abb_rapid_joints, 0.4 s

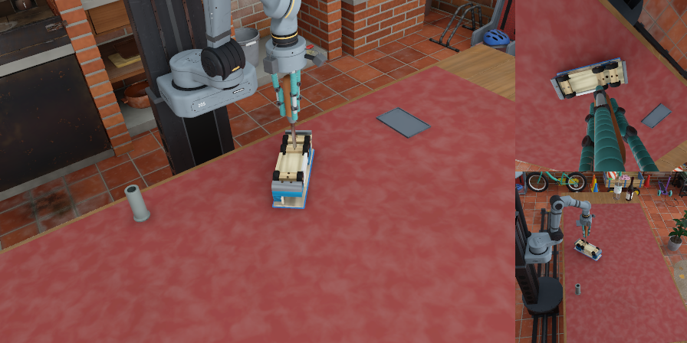R joints -21 3 0 117 -21 74 98, 456 133 210, 1 -1 -100, -98 18 -1, 32. Torso joints 676. Base. Camera 1429 -386 906, -72 29 -63, 46 88 -13
MoveAbsJ [-20.9,2.9,0.2,117.0,-21.4,73.8,98.0], vmax, fine, tool0;
g_MoveTo 31.6;
Set_torso [676.3];
Set_base [0.0,0.0,0.0];

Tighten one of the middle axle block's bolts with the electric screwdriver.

MoveAbsJ [-20.9,3.0,0.2,117.6,-21.1,73.0,98.1], vmax, fine, tool0;
g_MoveTo 0.0;
